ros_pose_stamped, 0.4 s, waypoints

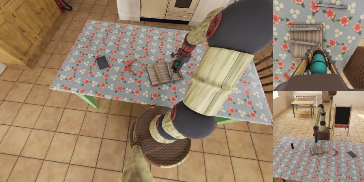R 409 -282 928, 0 0 -100, -100 7 0, 34. Base. Camera 32 170 1623, 38 -13 -91, -31 -95 0
pose: {position: {x: 0.4088, y: -0.2821, z: 0.9284}, orientation: {x: 0.682, y: -0.732, z: 0.002, w: 0.000}}
gripper: {position: 0.0337}
base: {forward: 0.0000, left: 0.0000, turn_left: 0.000}

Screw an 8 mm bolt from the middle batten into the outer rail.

pose: {position: {x: 0.4086, y: -0.2820, z: 0.9287}, orientation: {x: 0.682, y: -0.732, z: 0.001, w: 0.001}}
gripper: {position: 0.0000}
base: {forward: -0.0001, left: -0.0001, turn_left: 0.000}
